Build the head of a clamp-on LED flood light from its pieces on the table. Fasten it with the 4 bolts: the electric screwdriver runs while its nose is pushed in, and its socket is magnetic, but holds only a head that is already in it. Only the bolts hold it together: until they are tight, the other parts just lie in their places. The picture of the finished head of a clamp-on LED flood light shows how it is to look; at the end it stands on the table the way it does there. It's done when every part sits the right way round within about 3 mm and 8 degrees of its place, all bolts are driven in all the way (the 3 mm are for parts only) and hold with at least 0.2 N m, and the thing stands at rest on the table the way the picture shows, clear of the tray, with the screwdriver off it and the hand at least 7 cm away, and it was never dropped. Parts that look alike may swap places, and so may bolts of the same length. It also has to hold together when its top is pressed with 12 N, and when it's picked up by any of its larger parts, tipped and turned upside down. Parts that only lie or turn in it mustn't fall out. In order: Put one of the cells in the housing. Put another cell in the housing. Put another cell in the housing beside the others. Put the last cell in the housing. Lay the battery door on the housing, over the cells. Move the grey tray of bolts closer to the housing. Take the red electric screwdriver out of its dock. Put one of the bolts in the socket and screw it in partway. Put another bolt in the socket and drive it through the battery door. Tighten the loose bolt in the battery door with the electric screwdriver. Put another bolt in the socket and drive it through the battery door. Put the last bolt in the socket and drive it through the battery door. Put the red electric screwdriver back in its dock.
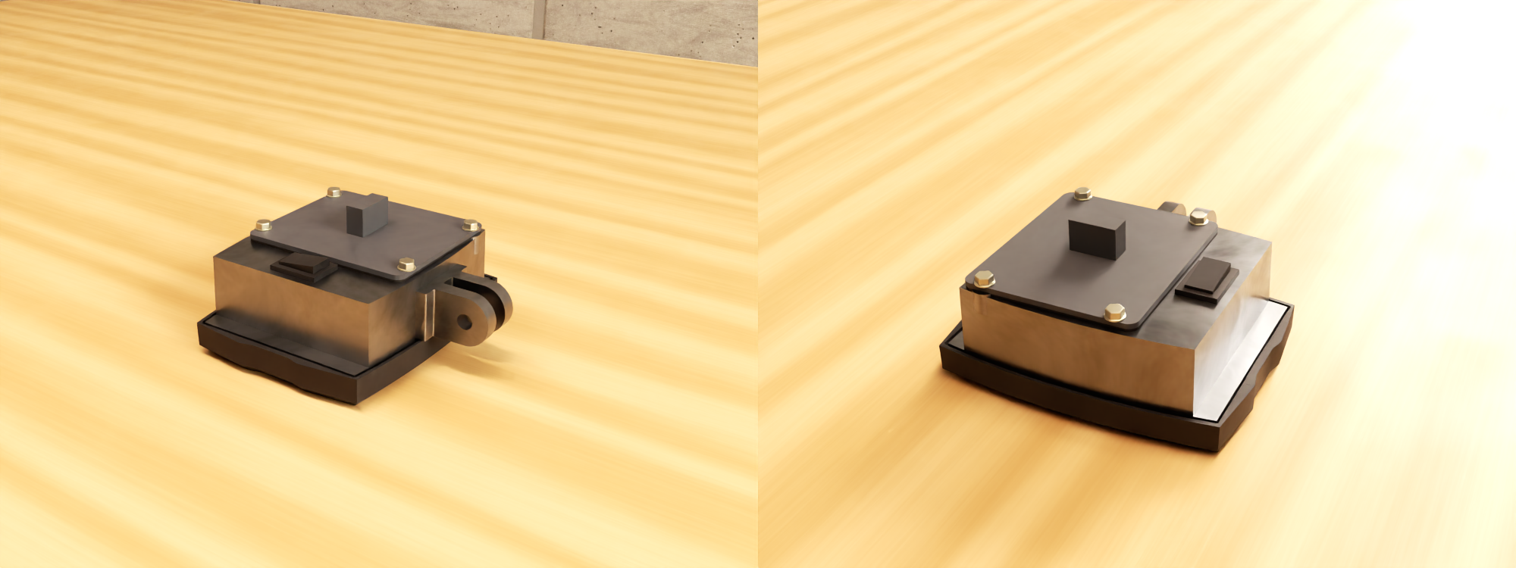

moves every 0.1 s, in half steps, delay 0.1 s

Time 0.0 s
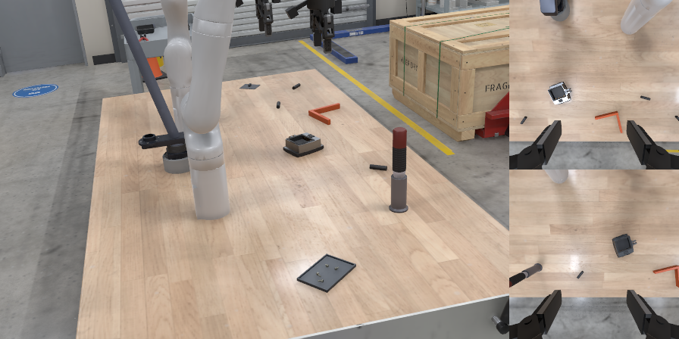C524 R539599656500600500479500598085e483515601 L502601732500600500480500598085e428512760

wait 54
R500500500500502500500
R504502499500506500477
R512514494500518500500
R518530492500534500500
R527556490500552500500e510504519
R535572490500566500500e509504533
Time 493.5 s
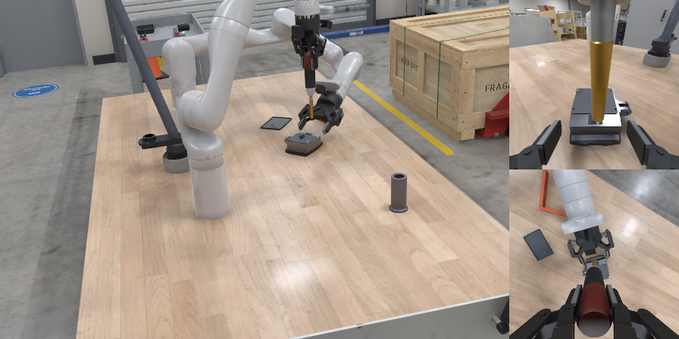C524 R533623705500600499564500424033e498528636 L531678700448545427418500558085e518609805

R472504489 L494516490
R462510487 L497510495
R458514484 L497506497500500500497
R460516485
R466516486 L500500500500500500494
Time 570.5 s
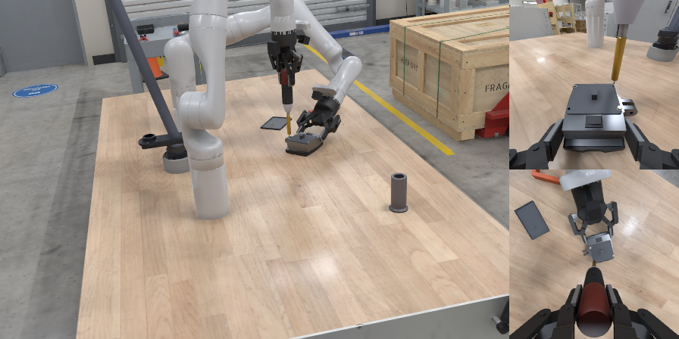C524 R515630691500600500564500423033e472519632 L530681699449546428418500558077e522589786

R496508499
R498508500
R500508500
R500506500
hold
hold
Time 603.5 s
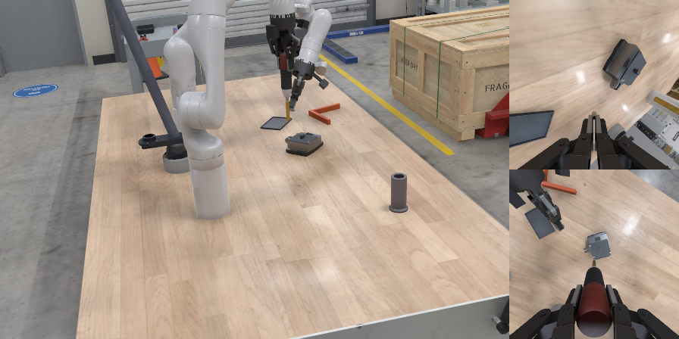C524 R515617690500600500565500424033e471517628 L518664728461573444496438422002e498548789

R509498506500484500500 L511498480461542475500e523554552
R514500511500478500500 L510498482461542475500
R519500515500474500500 L512500482457540472500
R521498515500468500500e512510521 L513500480455540471500
R521498515500466500500 L515500481456538469500
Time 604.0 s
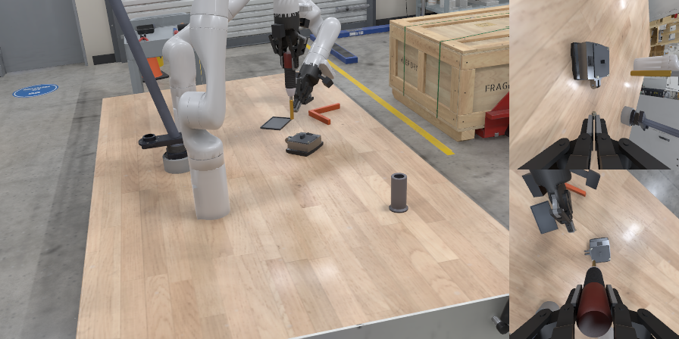C524 R519617693500600500580500440033e474519631 L521664724455561435452422459002e504563802

R519500517500466500500 L513500480456538469500
R519498515500466500500 L515500481454536467500
R521496517500466500500 L515500481452534467500
R521500517500466500500 L514502483454530467500
R520500519500468500500 L514506485454528467500
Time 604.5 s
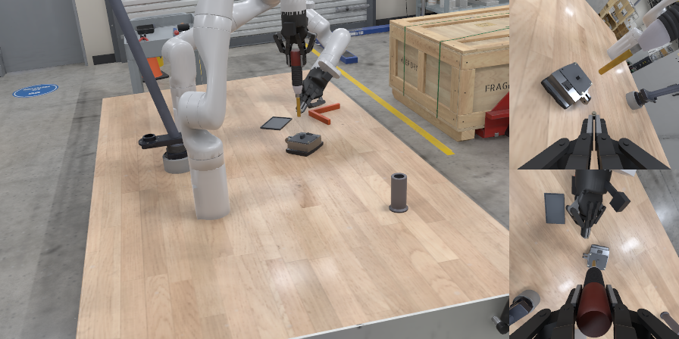C524 R524618697500600500594500465033e478521635 L525664719450548429426433507002e509579808

R522498519502468500500 L514506483452526467500
R523496517500468500500 L512504484453524465500
R521496515500466500500 L512506482453522465500
R521498515500466500500 L513508480453522463500
R523498516500468500500 L516510475458518468500
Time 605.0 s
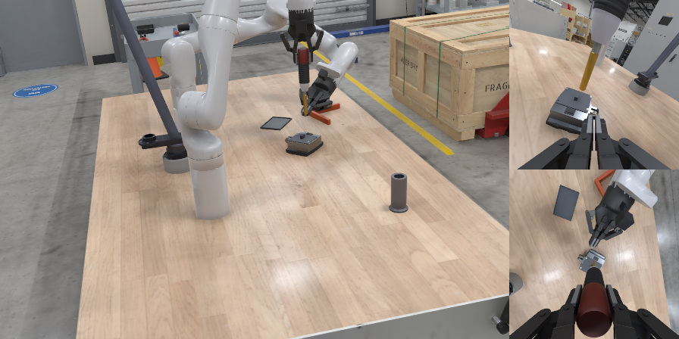C524 R530617702500600500600500499033e485524639 L529666714445532422416477550002e513605814

R519498517500468500500 L522512466465512474500
R515498514500472500500 L524514465475508482500
R512498511500480500500 L523514470488506491500
R507500506500488500500 L519510482
R502498502 L508504492498500498500
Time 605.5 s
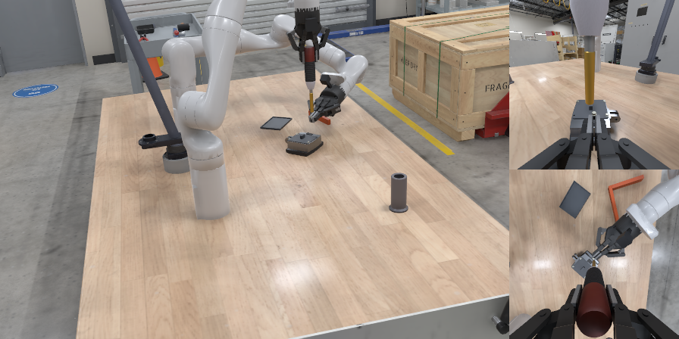C524 R533617706500600499598500520033e489527642 L535669707443525421419500558002e518617806

hold
hold
hold
hold
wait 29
R500502500
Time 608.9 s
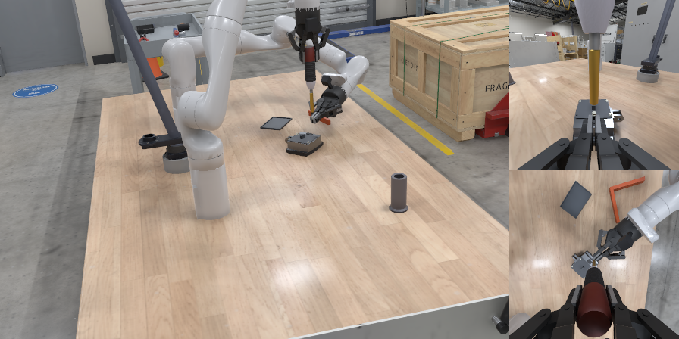C524 R533617706500600500598500521033e489527642 L535669707444525421418501558002e518617807

R498508500
R498514500
R500518500
R502514500 L500498500
R500510500
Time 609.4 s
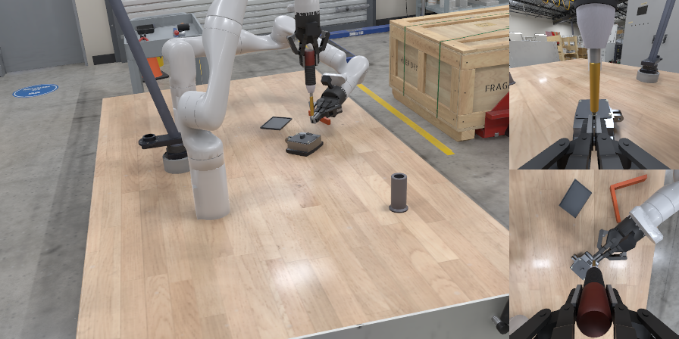C524 R533621706500600499598500521033e489527642 L535669707444525421418501558002e518617807

R502504502500512500500
R502500502500528500500
R502500502500536500500
R500500500502538498500
R500502498502540498500
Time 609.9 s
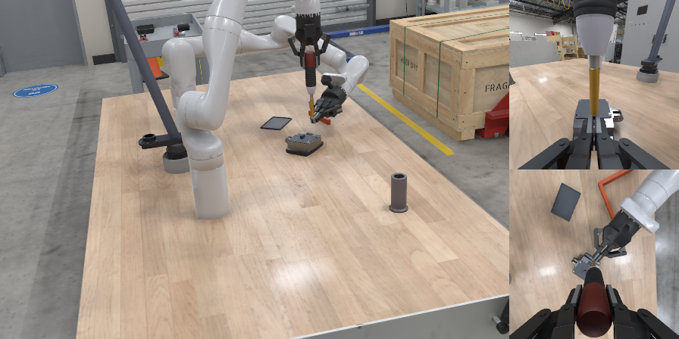C524 R534622706500600499600500501033e489528643 L535669707444525421418501558002e518617807

R502500498500544500500e486500507
R504500499500554500500e476504523
R502502498500566500500e460506532
R500500498500574498500e450508538 L500498500
R500502500498574500500e450516548
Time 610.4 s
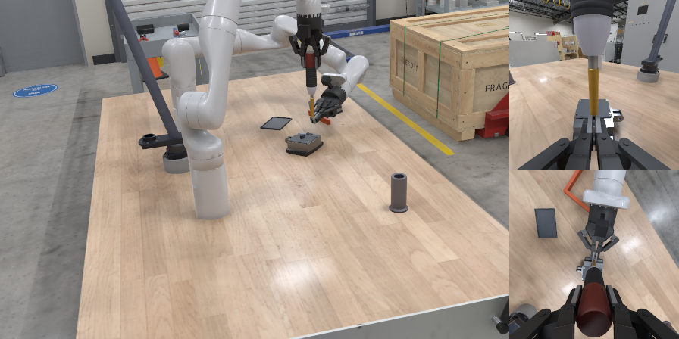C524 R535622705499600500583501445033e481528649 L535669707444525421418501558002e518617807

R500500500498572498500e450520550
R502500498500572500500e451526552
R502500498500562500500e460526548
R500500500498536500500
R500502500498506498500
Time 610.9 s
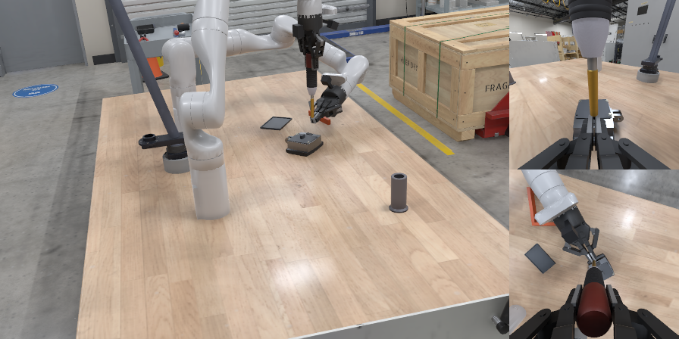C524 R535622705499600500542501409033e471533660 L535669707444525421418501558002e518617807

R500502500500482500500
R502502500502468500500
R500502500500464500500
R498500502500468498500
R500500500500480500500
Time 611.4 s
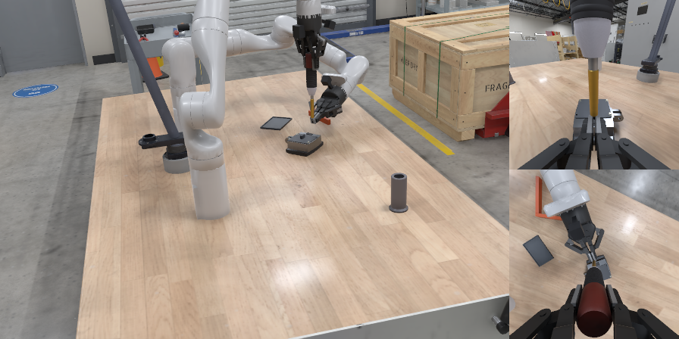C524 R535622705500600500562500422033e471533659 L535669707444525421418501558002e518617807

R502500500
hold
hold
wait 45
L500500500500500500514
L500500500500500500510
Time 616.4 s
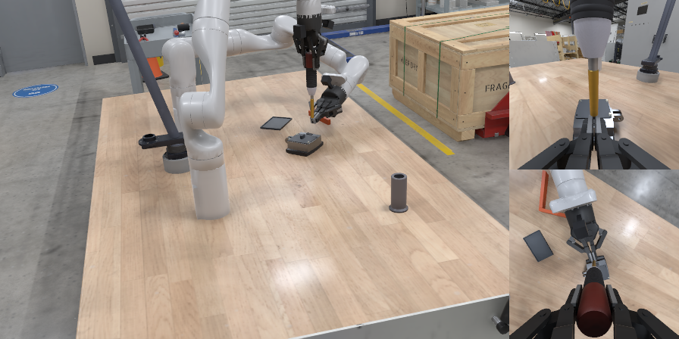C524 R535622705500600499564500424033e472533659 L535669707444525421418501558002e518617807

hold
hold
L500504500500500502540
L500506500500500500540
L498512498505500497540
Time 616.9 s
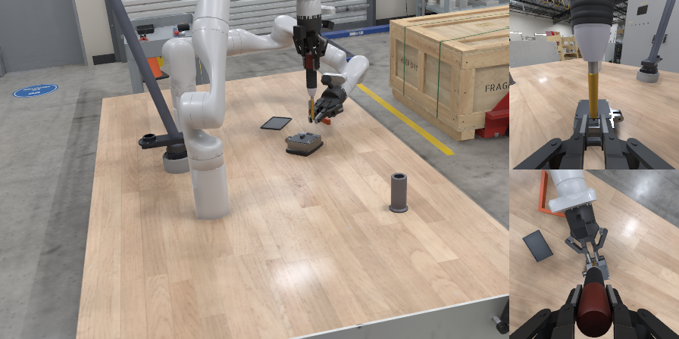C524 R535623705500600499564500424033e472533659 L535669706444525421418500558026e518617806

L494522490512500492540
L488530481519498488528
L482536471524498483500
L483534474522498483500
R501498496 L484530478515500489500
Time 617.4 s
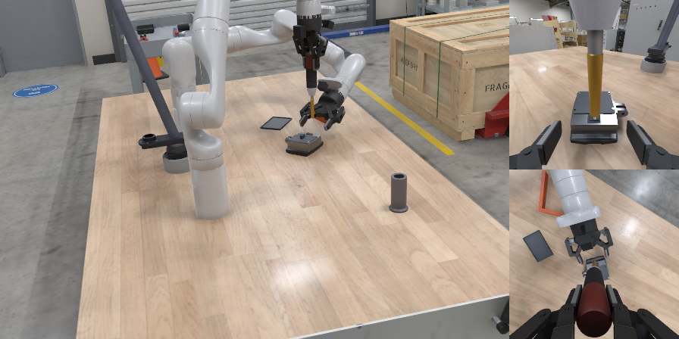C524 R535623705500600500564500424033e472533659 L533676702448541425418500557085e518608805

R501502486 L489524487
R503506470 L492518492502500498500
R503508458 L495512495
R502508453
R502510455 L500502500500500500484
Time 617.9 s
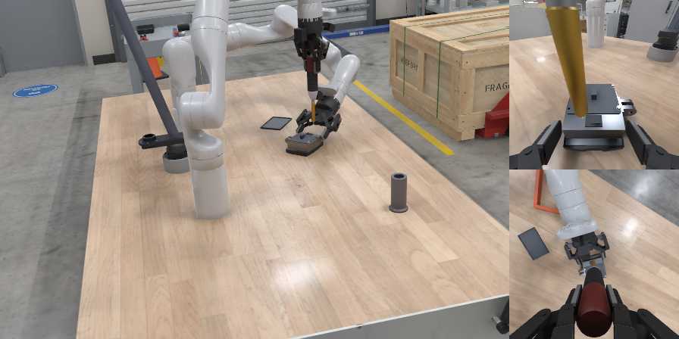C524 R535624699500600500564500424033e471530656 L530681699449547428418500557085e519607804

R503512462
R502514472
R500514484
R499512494 L498502498
R498506498500500500500
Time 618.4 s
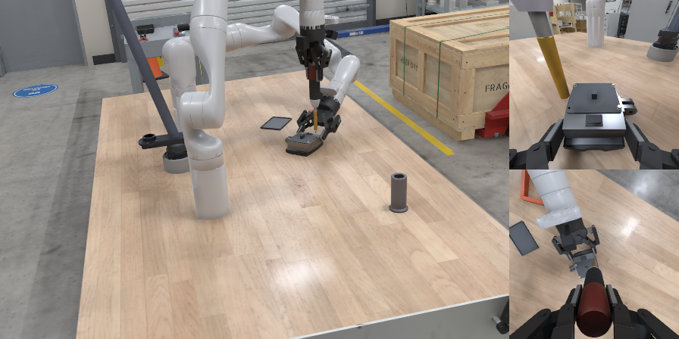C524 R536629691500600500564500424033e471528652 L530681699449547428418500557077e519607804

L499504496500500500490
L499506496
R500496502
hold
hold
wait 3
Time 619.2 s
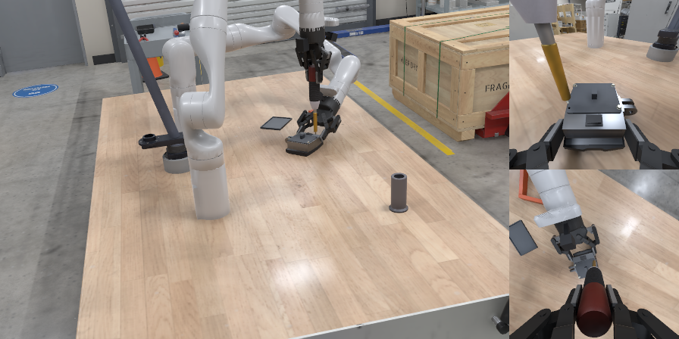C524 R536629691500600500564500424033e471528651 L530681699449546428418500558077e519608803

hold
hold
hold
hold
hold
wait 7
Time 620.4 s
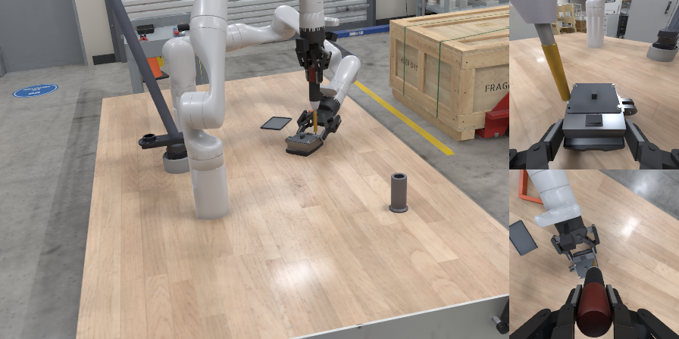C524 R536629691500600500564500424033e471528651 L530681699449546428418500558077e519608803

hold
hold
hold
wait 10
R502502500
R502506500
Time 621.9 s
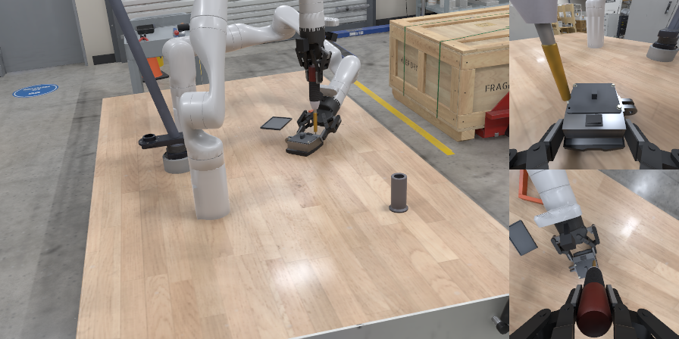C524 R536629691500600500564500424033e471528651 L530681699449546427418500558077e519608803

R502510500
R500510502
R500508500
R500506500
hold
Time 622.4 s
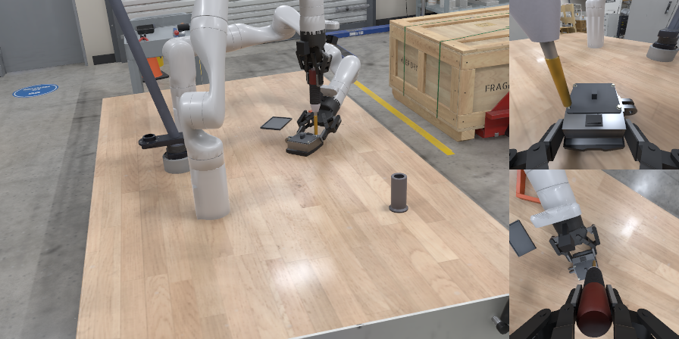C524 R536632691500600500564500424033e471528653 L530681699449546427418500558077e519608803

hold
hold
hold
L498506498
hold
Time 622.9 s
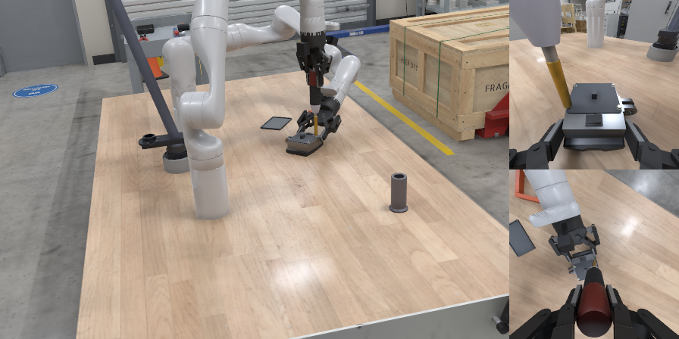C524 R536632691500600500564500424033e471528653 L530681699449546427418500558077e519608803

hold
hold
hold
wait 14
R502502500
R502506500
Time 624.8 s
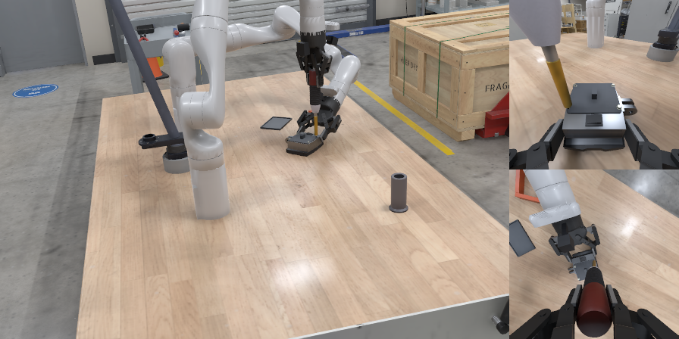C524 R536632691500600500564500424033e472529653 L530682699449546427418500557077e519608803

R502510500
R500510500
R500510500
R500510500
R500510500
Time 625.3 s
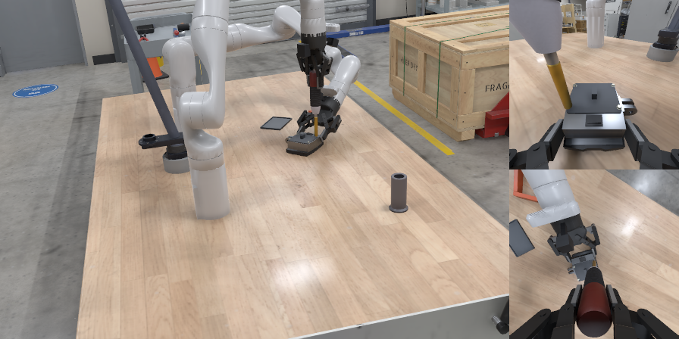C524 R536633691499600500564500424033e472529653 L530682699449546427418500558077e519608803

hold
hold
R500510500
hold
R498510500
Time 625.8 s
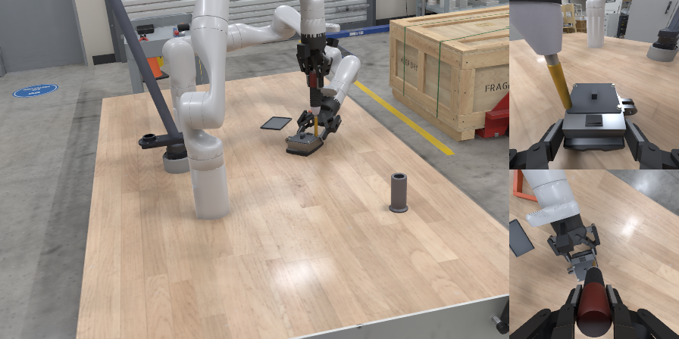C524 R536634691499600500565500424033e472529653 L530682699449546427418500558077e519608803

hold
hold
R500510502
hold
hold
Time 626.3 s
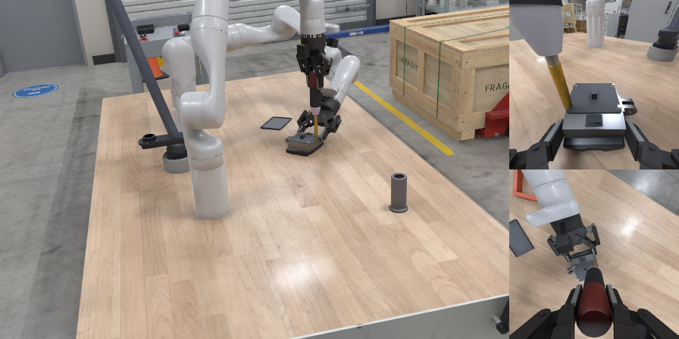C524 R536634691500600499564500424033e472529654 L530682699449546427418500557077e519608803

hold
R498510500
hold
hold
hold
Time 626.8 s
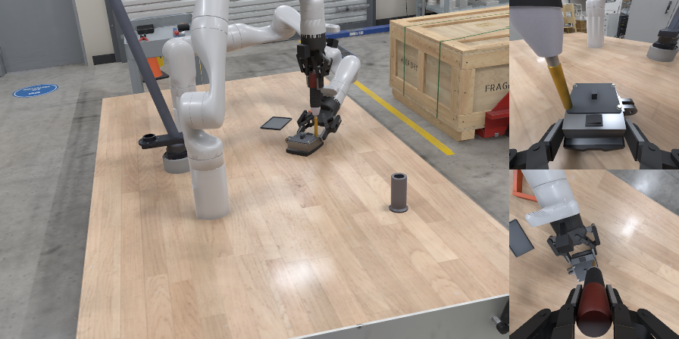C524 R536634691500600500564500424033e472529653 L530682699449546427418500558077e519608803

R500510500
hold
hold
R498510500
hold
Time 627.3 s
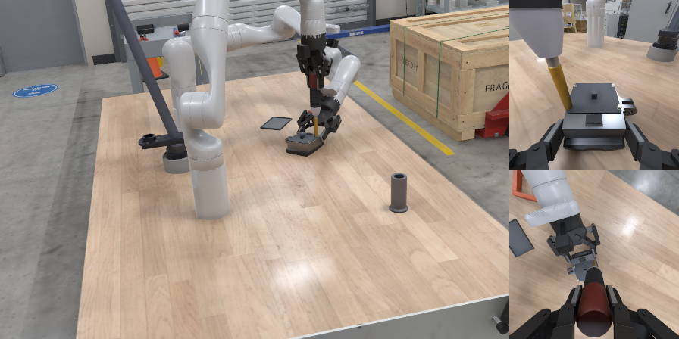C524 R536634691499600499564500424033e472529654 L530682699449546427418500558077e519608803

hold
hold
hold
R500510500
hold
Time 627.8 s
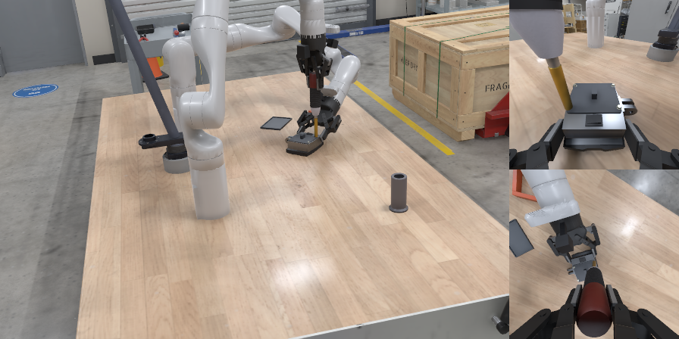C524 R536634691500600499565500424033e472529654 L530682699449546427418500558077e519608803

R498510500
hold
hold
hold
hold
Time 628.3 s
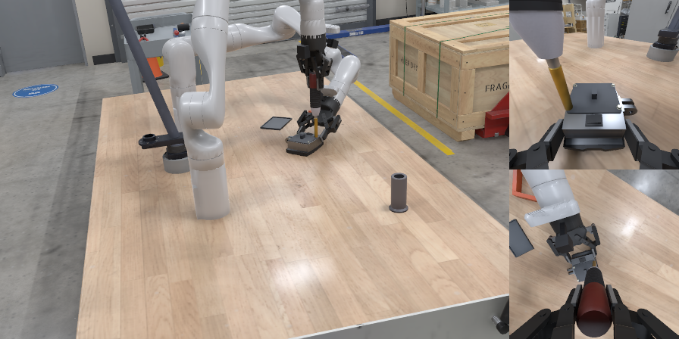C524 R536635691500600500564500424033e472529653 L530682699449546427418500558077e519608803

hold
hold
hold
hold
hold
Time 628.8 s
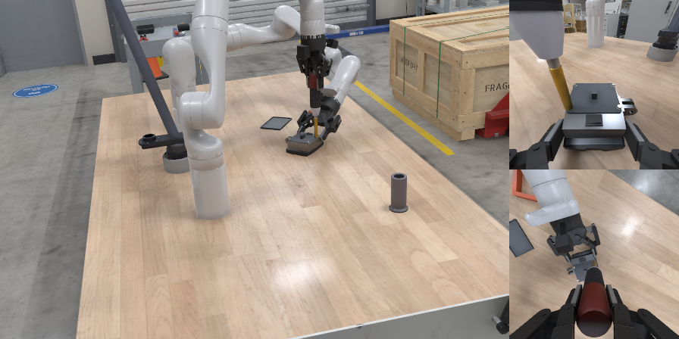C524 R536635691500600500565500424033e472529653 L530682699449546427418500558077e519608803

hold
hold
hold
hold
hold
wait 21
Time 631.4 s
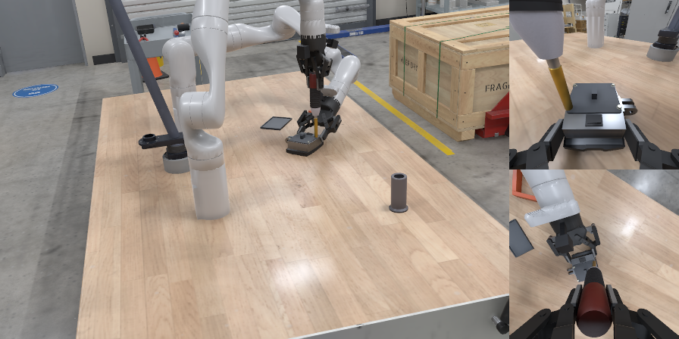C524 R536635691500600500564500424033e472529653 L530682699449546427418500558077e519608803

hold
hold
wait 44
R500504500
R500496502
R500484502
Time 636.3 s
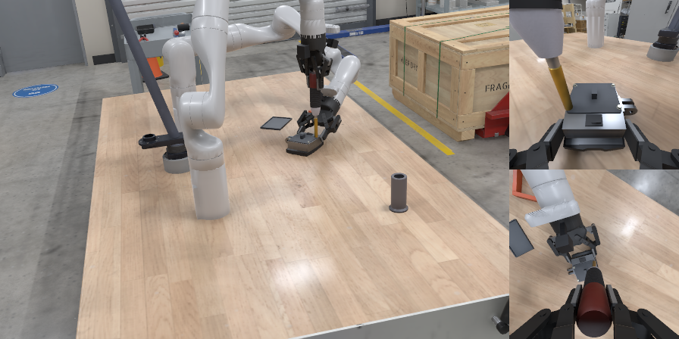C524 R536634691500600499564500424033e472529653 L530682699449546427418500557077e519608804

R498466502 L498502498
R497440503 L500500498502500500514
R500430500e491490486
R499432496
R504438482500494500500 L500496500
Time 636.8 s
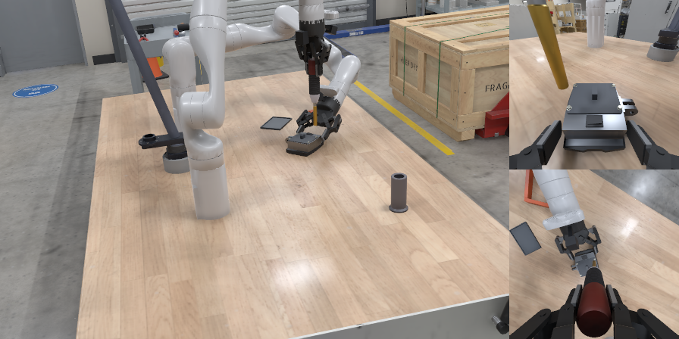C524 R536620691500600500565500424033e470526649 L530682699449547428418500558085e519607803

R514452464500490500500 L500492500
R525472436500484500500 L502486502
R529484416500478500500 L503478507
R536492404500474500500 L511466517
R538494404500474500500e517486461 L519460527
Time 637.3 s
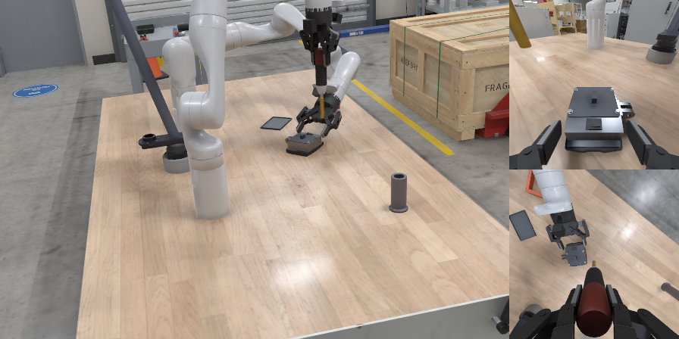C524 R542613674500600500577500436033e473521638 L531677700449547428418500558085e518604804

R536498404500474500500 L530460542
R534500405500472500500 L532460550500500500500
R538500406500472500500 L537460556
R541496409500472500500 L537460554
R540496405498474500500e530494460 L534460549
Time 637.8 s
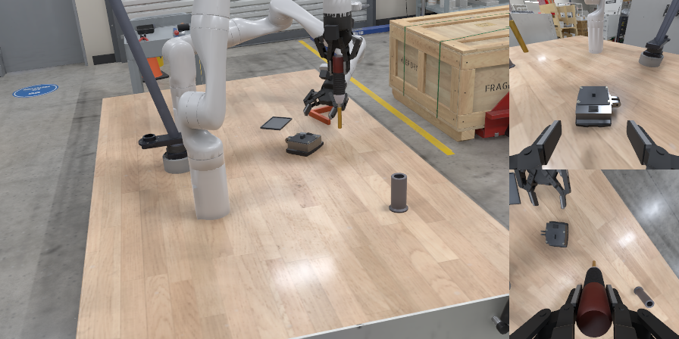C524 R551613651500600501589500455033e476518629 L539667712450547428418500557085e516600807

R539496402498474500500e530492449 L533462544
R535498408500474500500 L525474532
R534498411500472500500 L518486520
R536496412500472500500e531500464 L508494508
R540498406498474500500e536500449
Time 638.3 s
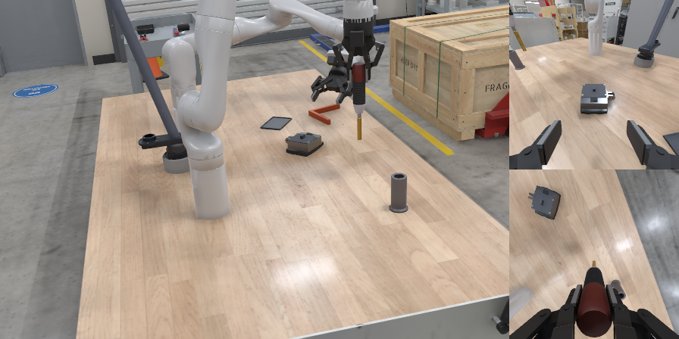C524 R562613624500600500598500482033e485517617 L546659721450547428418500557085e516598807

R537498402498474500500e536502442
R534498403500474500500e531502444
R533496407500474498500
R532494415500476500500
R525492426500480500500
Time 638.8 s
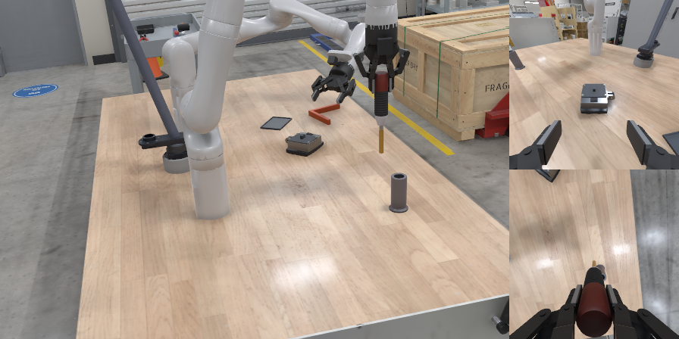C524 R571613599500600500600500506033e494518605 L546660721449547428418500557085e516598806

R521496435500482500500
R519500445500484500500
R518506455498488500500
R513518470498492500500
R510532484498494500500
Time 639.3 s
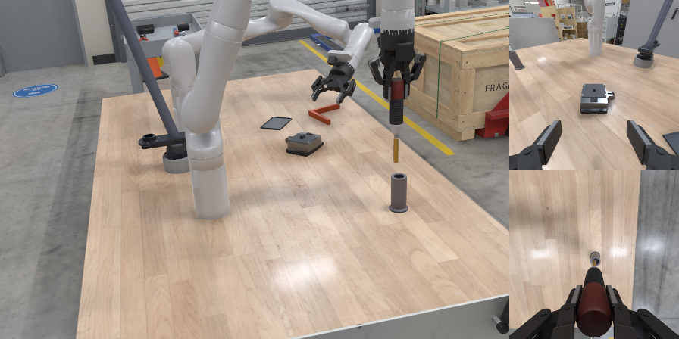C524 R576613586500600500598500519033e499520600 L546660721449547428418500557085e516598806

R504546493
R502558498
R502562500
R502562500
R500560500
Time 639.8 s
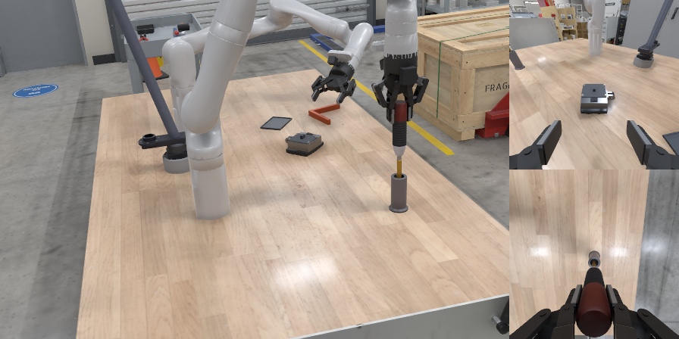C524 R577630584500600499598500521033e505523600 L546660721449547428418500557085e516598806

R500556500
R500544500
R500534500
R500524500
R500516500e507504506
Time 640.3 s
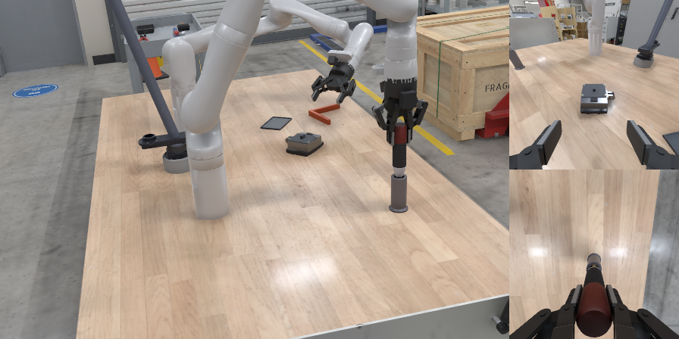C524 R577641584500600499598500521033e509525600 L546660721449547428418500557085e516598806

R498510500
R500506500
hold
hold
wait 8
R500502498500500500527
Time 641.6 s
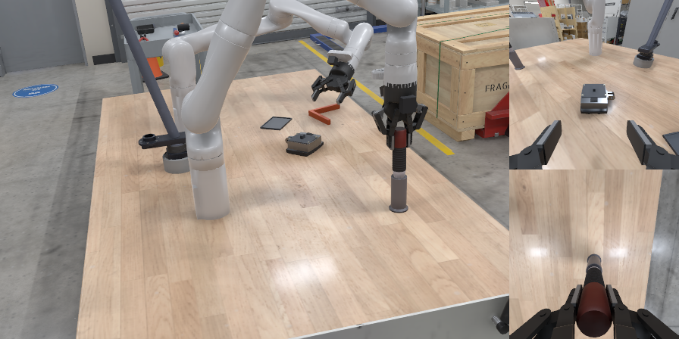C524 R577643584500600500598500521033e510526600 L546660721449547428418500557085e516598806

hold
R500502500
hold
R500498502
R500492500
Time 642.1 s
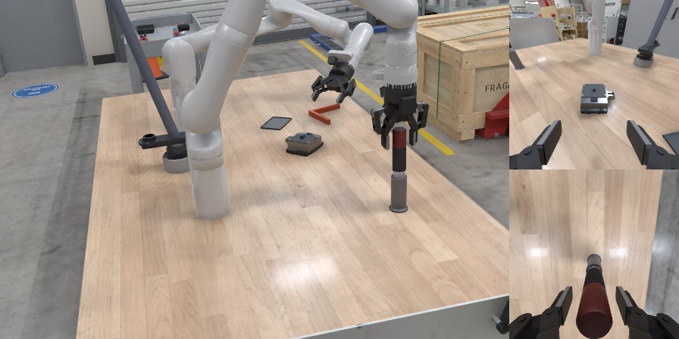C524 R577643584500600500598500521060e510526600 L546660721449547428418500557085e516598806

R500478498
R502456500
R502438500
R502428502
R502432500
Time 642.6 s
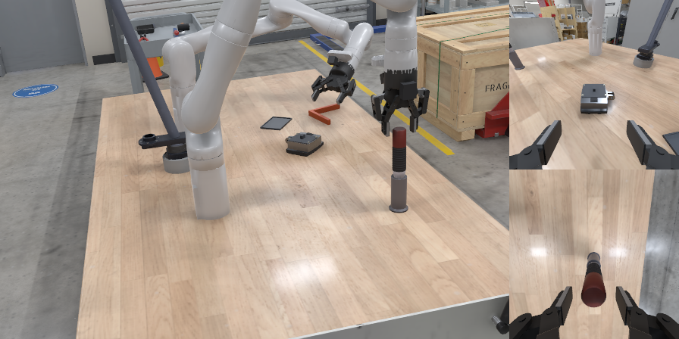C524 R577633584500600500598500521060e507524600 L546660721449547428418500557085e516598806

R502444500
R500464498
R500484498
hold
hold
